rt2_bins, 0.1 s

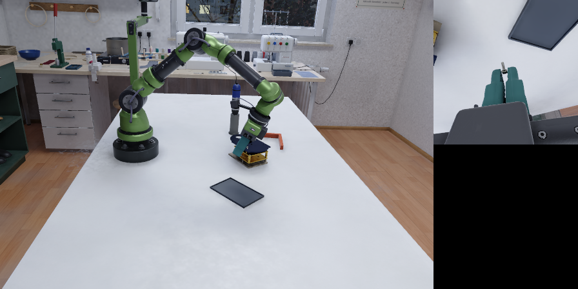R 366 -184 102, -40 9 -91, -27 -96 3, 7. Camera 222 -1189 571, 7 91 -41, 100 -5 4

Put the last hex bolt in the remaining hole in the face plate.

0 133 136 132 129 142 149 255
